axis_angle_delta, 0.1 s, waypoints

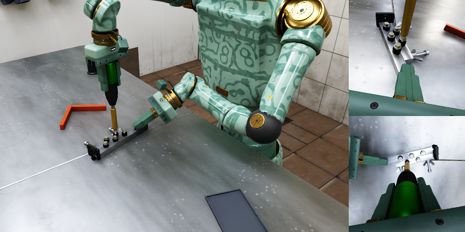R 564 -39 198, 0 0 -100, 97 25 0, 36. L 488 -38 33, 84 -23 -48, -26 -96 0, 0. Base. Camera 951 760 613, -52 -68 -51, -79 61 0

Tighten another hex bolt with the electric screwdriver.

right position: 0.1 0.0 -0.3; rotation: 0.80 0.06 -0.60 0.3; gripper: 2.6
left position: 0.0 0.1 -0.7; rotation: 0.48 0.86 -0.17 1.6
base: 0.0 0.0 0.0
